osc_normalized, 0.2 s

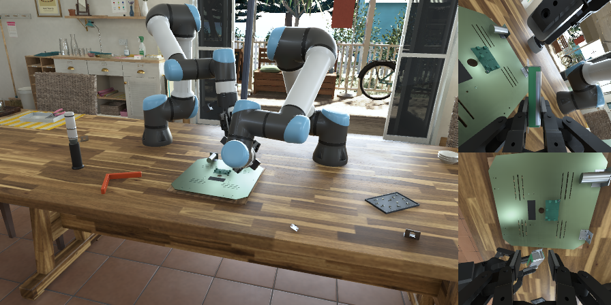R 389 47 951, 14 13 -98, -99 7 -13, 44. L 424 128 882, -92 -3 -39, -35 52 78, 16. Camera 1522 347 1338, -90 -24 -37, -26 96 1

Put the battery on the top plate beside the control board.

[0.001, 0.002, -0.013, 0.000, 0.000, 0.000, -0.03, -0.011, -0.060, 0.014, 0.188, 0.101, 0.086, 0.83]
